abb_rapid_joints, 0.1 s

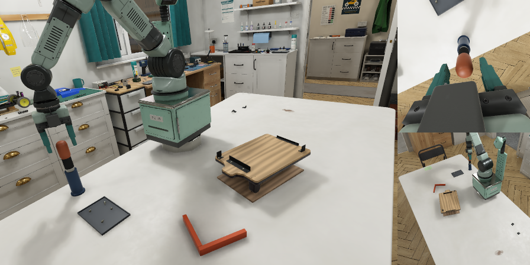R joints 85 37 -20 110 20 37 -100, -84 -480 192, 0 0 -100, -31 -95 0, 62. Camera 717 -763 517, -57 71 -41, 80 59 -8
MoveAbsJ [85.1,36.6,-20.1,109.8,19.8,37.1,-99.6], vmax, fine, tool0;
g_MoveTo 62.3;

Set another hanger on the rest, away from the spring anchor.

MoveAbsJ [82.0,32.9,-21.2,110.2,17.7,40.2,-97.4], vmax, fine, tool0;
